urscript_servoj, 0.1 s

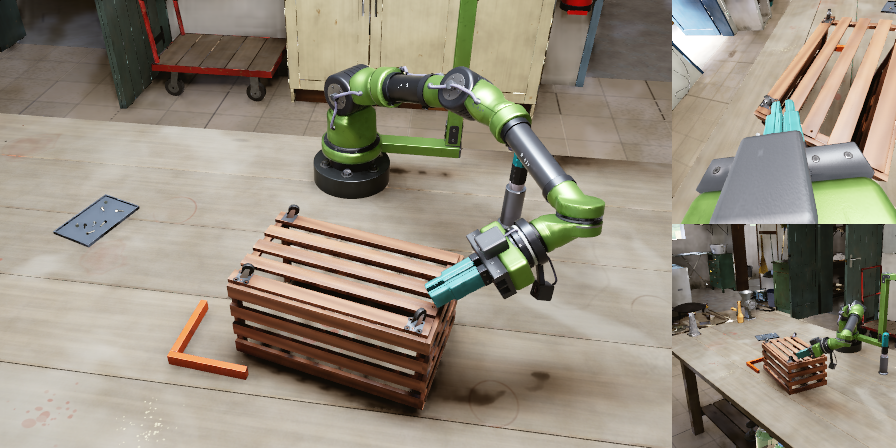R joints -52 67 -38 42 -62 107 69, 538 200 179, 36 -82 -44, -92 -39 -1, 6. Camera 1207 175 805, -78 -14 -61, -16 99 -1
servoj([-0.9132, 1.1727, -0.6633, 0.7336, -1.0782, 1.8713, 1.2001])
rq_move(239)

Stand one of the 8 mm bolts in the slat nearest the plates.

servoj([-0.9098, 1.1819, -0.6612, 0.7275, -1.0761, 1.8698, 1.2040])
rq_move(241)
